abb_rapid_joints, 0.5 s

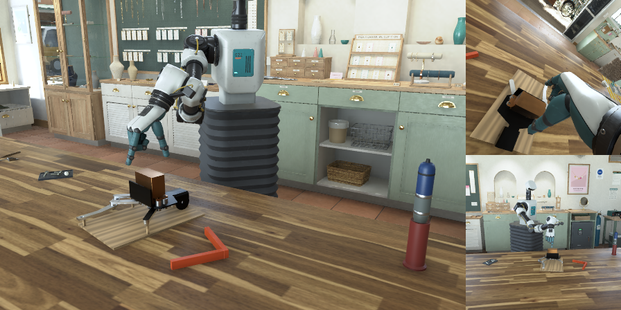R joints 52 11 66 -21 -90 50, 632 -406 175, 3 2 -100, 50 -87 0, 70, tips 15 -12 123, 15 104 124, 6 43 79, -10 40 66, -21 39 60. Torso joints 308. Base. Camera 1710 -420 474, -94 22 -27, 22 97 0
MoveAbsJ [52.1,10.7,66.3,-21.0,-90.1,49.6], vmax, fine, tool0;
g_MoveTo 70.4;
Set_thumb [15.0,-11.9,123.1];
Set_index [15.3,104.3,124.2];
Set_middle [6.0,42.9,79.0];
Set_ring [-9.8,39.8,66.0];
Set_little [-21.1,39.4,59.7];
Set_torso [308.0];
Set_base [0.0,0.0,0.0];

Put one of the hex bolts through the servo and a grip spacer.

MoveAbsJ [53.0,10.7,67.1,-21.1,-91.6,48.9], vmax, fine, tool0;
g_MoveTo 70.3;
Set_thumb [15.0,-10.9,123.6];
Set_index [15.1,104.3,124.3];
Set_middle [6.0,43.5,74.4];
Set_ring [-9.8,39.8,66.1];
Set_little [-21.2,39.4,59.1];
Set_base [0.1,0.0,0.0];
